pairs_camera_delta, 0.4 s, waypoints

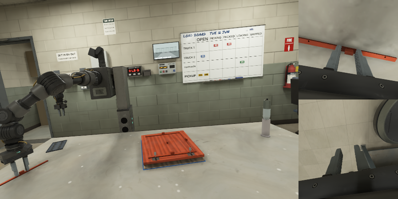R -944 168 1514, 9 98 16, 99 -10 6, 28. L -641 358 703, 9 98 16, -47 19 -86, 32. Base. Camera 428, -9 -98 -16

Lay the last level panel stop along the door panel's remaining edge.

R: position x=+0 y=+0 z=+0 | L: position x=+0 y=+0 z=+0 rotation rx=-0.1 ry=+0.0 rz=+0.0 grip=-32
